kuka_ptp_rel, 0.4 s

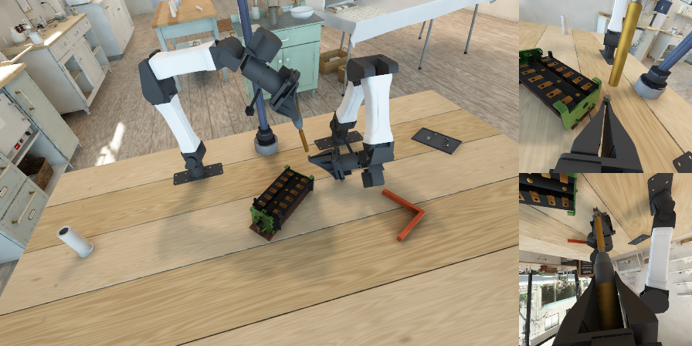R joints 67 -7 90 45 91 1, 212 58 274, 32 73 -61, -92 40 0, 30. L joints 7 21 128 69 23 49, 236 107 103, -36 -88 -31, -93 38 1, 4. Camera 820 -148 682, -70 9 -70, 23 97 -11

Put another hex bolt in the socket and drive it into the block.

R: GRIP(24.9)
L: PTP_REL {A1 0.27, A2 -0.40, A3 0.14, A4 -0.20, A5 -0.09, A6 0.47}
L: GRIP(2.3)
